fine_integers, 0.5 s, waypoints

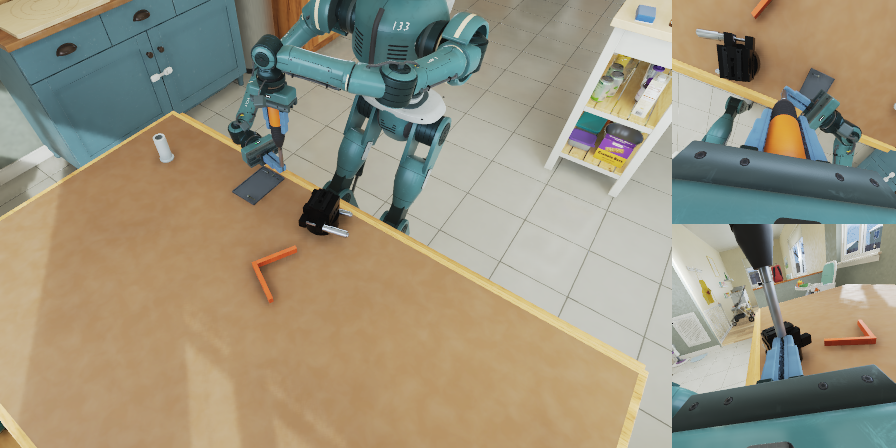R 477 -86 139, 17 99 -3, 99 -17 0, 3. L 478 -77 294, 0 0 -100, 19 -98 0, 35. Base. Camera 1122 616 1019, -50 -39 -77, -61 79 0
47661,-8634,13877,-13558,-11472,-13145,336,47812,-7731,29409,-31265,-3056,29,3540,0,0,0

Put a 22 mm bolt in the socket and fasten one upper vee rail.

47516,-9401,13863,-13499,-11470,-13207,1273,47805,-7742,29439,-31270,-3057,27,2567,-2,-7,-2
